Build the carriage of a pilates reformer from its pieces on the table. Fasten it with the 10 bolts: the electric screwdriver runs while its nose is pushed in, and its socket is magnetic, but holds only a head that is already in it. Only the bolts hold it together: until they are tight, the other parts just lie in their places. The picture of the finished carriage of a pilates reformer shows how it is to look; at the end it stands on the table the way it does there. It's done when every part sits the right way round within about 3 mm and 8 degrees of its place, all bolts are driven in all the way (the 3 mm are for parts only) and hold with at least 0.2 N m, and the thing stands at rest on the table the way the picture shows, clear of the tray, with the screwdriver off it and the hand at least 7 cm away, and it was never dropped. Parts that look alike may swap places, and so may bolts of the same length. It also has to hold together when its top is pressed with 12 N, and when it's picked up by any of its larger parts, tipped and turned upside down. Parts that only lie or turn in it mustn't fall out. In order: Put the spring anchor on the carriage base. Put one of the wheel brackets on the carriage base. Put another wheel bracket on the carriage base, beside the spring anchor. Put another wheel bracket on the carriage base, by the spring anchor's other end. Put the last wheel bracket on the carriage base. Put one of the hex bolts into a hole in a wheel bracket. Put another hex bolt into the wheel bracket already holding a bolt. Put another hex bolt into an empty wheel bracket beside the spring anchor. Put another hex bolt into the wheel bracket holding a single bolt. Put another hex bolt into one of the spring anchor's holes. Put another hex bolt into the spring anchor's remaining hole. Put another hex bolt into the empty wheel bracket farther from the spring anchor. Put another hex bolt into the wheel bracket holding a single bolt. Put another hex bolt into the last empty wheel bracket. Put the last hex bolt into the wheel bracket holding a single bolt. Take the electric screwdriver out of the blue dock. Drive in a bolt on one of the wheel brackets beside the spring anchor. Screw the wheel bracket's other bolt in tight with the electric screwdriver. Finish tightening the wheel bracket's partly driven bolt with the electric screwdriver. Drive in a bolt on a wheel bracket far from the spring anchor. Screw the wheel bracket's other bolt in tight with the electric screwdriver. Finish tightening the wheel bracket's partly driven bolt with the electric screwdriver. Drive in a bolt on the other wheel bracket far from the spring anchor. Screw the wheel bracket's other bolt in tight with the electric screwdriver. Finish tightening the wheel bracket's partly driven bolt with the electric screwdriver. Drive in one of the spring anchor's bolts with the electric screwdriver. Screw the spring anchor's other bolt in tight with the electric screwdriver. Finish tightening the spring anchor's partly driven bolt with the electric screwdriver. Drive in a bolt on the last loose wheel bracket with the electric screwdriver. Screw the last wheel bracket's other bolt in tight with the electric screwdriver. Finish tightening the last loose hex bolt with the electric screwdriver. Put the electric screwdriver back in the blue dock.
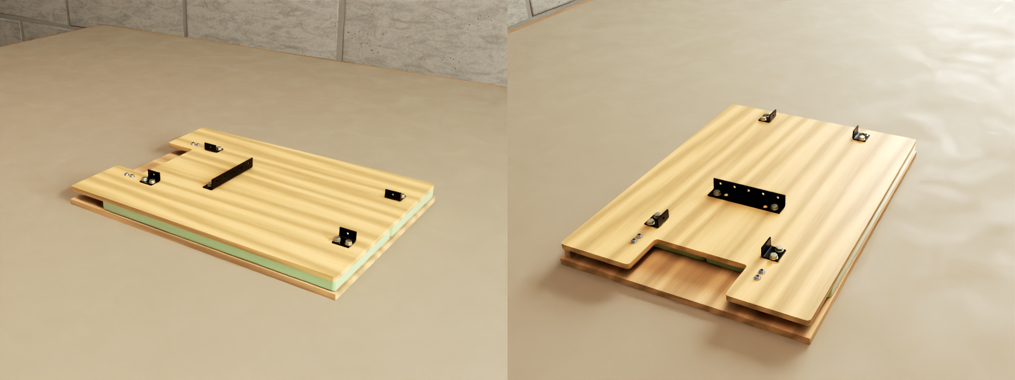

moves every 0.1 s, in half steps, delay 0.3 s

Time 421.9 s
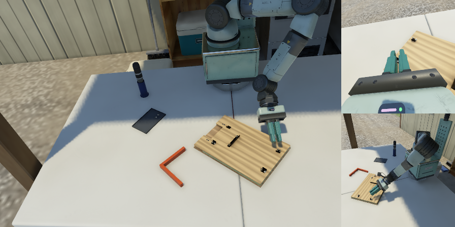C542 R566704422499558419400500501006e603599492

R414496557547518497500
R412494559537524496500
R410496561531534495500
R412500559527544494500
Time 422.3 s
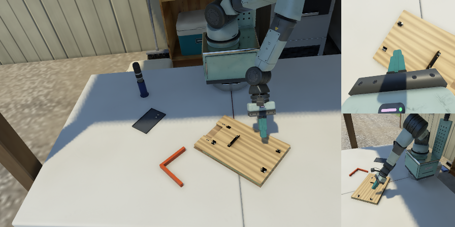C542 R555704430497582443400500505000e586583486

R410502557524554492500
R413504553518562491500
R415506551515568492500
R421506550513574492500
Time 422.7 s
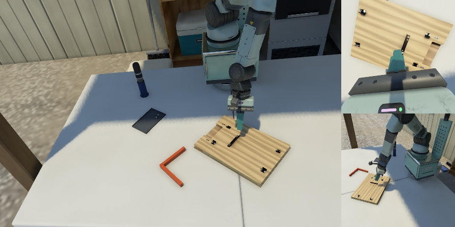C542 R533703445489595469406500535000e557570481

R432502544507574491500
R437500543505574491500
R439498541505576493500
R444498536503576492500
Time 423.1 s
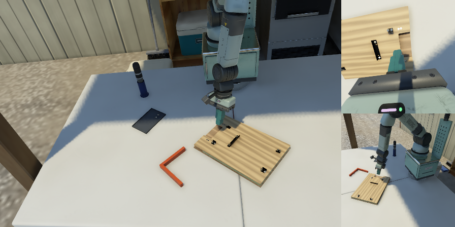C542 R515704456484598487437500578000e538568480

R448500532501576492500
R451500531501574494500
R455500531499576496500
R459502528499576496500e462504508
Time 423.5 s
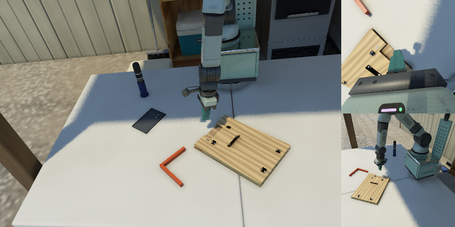C542 R503704464486599498484500599000e525567482

R457502528499578496500
R457500528499578496500
R460500524498576498500
R462502520498578498500
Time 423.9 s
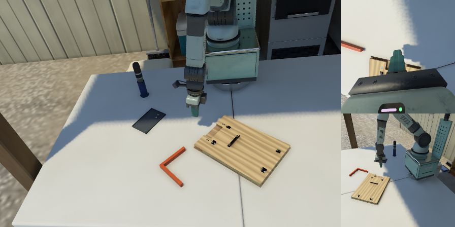C542 R494704470491599504541500591000e515567485

R467502519496578497500
R469500519496578499500
R469500517498578500500
R467502517498578500500
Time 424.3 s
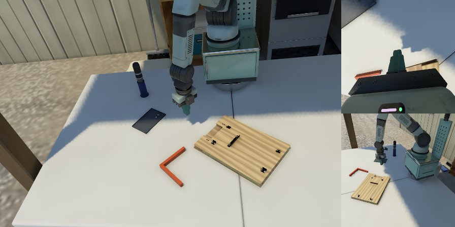C542 R484704476497600506589500545000e504568488

R469502519498576502500e485506504
R471502520498576502500
R471504518498578500500
R469504517498578502500
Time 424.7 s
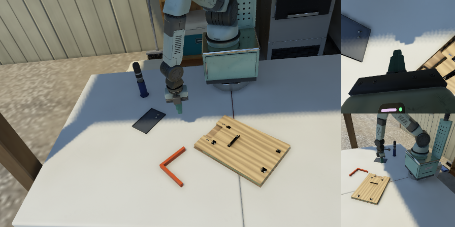C542 R477705480501600505600500493000e501569490

R469506515498578502500
R469508517498580502500e491514495
R471508516500576502500
R473508516500578502500
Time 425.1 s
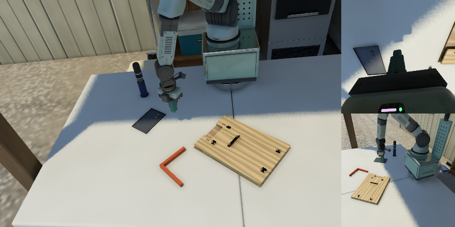C542 R471705484502600502578500438000e497570491

R475508516500578502500
R473508516500580502500
R471510516500580502500
R473514516500578502500
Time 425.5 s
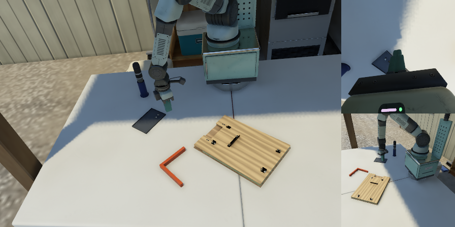C542 R464707487502600500529500404000e496573489

R469524517500574502500
R467532517500564500500
R476536512502538500500
R491532505
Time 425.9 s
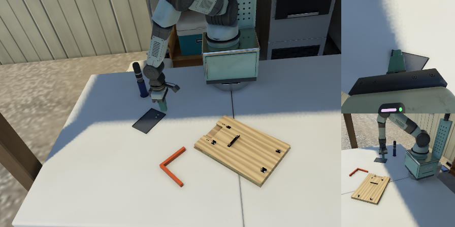C542 R458709491500600500468500405000e494578486

R500518500
R500504500
hold
hold
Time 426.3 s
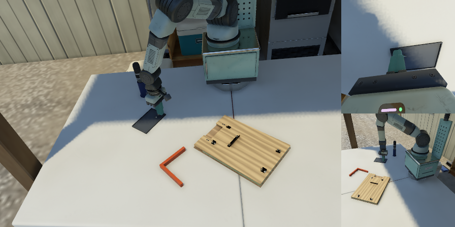C542 R453717493500600500441500420000e489586484

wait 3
R502502500
R502504500
R502508500
R502508500
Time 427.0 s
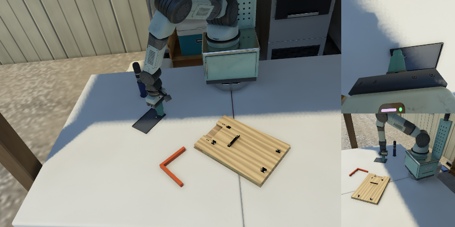C542 R453717493500600500441500419000e489586484

R500510500
R500512500
R500510502
R498506502
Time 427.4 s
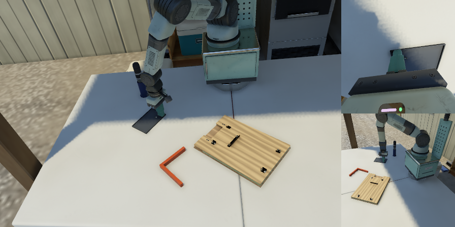C542 R454719493500600500441500419000e489586484

hold
R500500500
hold
hold
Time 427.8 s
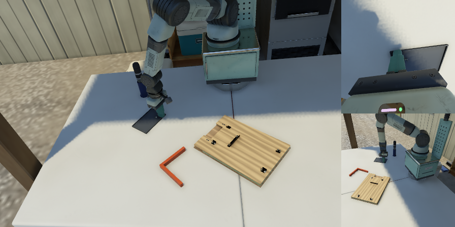C542 R454721494500600500441500419000e487588485

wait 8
R500494498
R503484496500500500528
R495474505
R481470517
R457478532
R437490543
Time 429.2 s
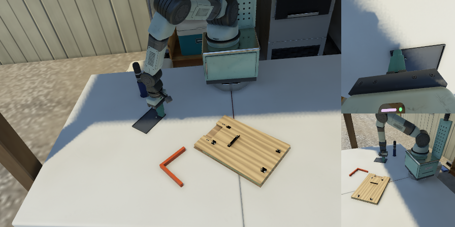C542 R454718493500600500441500419000e488587484

R441498541
R459502528
R479502515
hold
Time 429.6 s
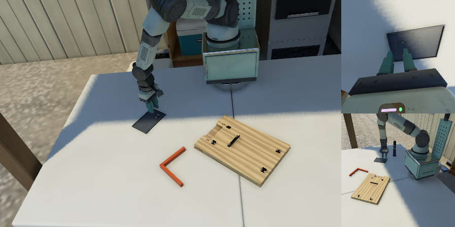C542 R443714501500600500441500419028e485585488

hold
hold
R500500500
hold
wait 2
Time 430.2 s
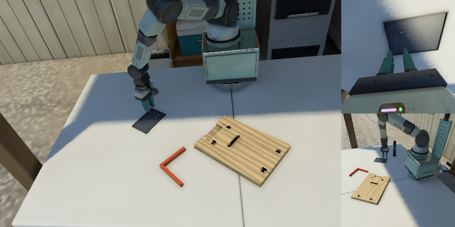C542 R439715504500600500441500419028e481587490

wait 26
R507500493498500500496
R525500480
R541500468500500500500
R555500462500500500496
R554504464500500500496
R538512476500500500496
R522514487500500500496
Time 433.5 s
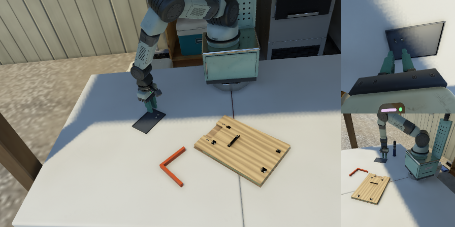C542 R446715499500600500441500419021e486584488

R509508497500500500496
R502502500500500500496
R500500500500500500496
hold
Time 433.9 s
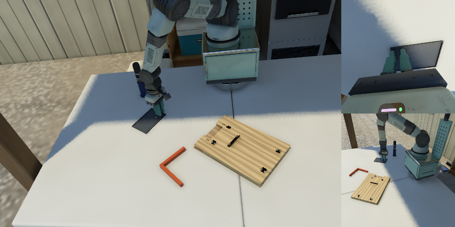C542 R453716494500600500441500419016e488584486

R500500500500500500497
hold
R500500500500500500497
R500502498
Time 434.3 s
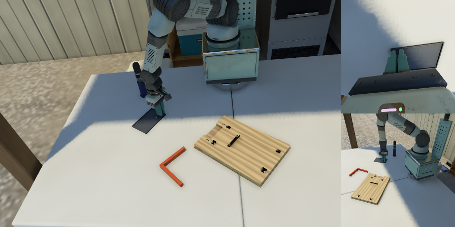C542 R454717494500600500441500419002e488584486

R500506498
R502510498
R502512498
R500512500
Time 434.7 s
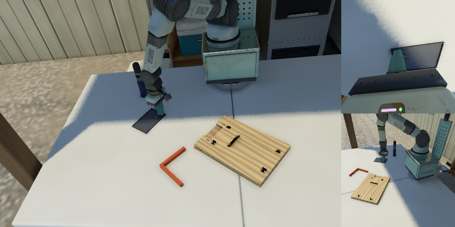C542 R454717494500600500441500419000e488585486

R500510500
R500508500
R498504500
R496502501
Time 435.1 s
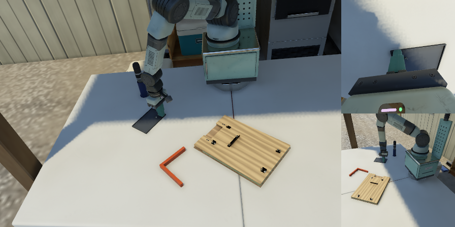C542 R454720494500600500441500419000e486587486

R493502503
R491500505
R500500500
hold
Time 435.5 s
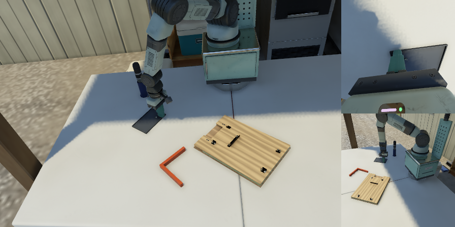C542 R453720494500600500441500419000e486587486

hold
hold
hold
hold
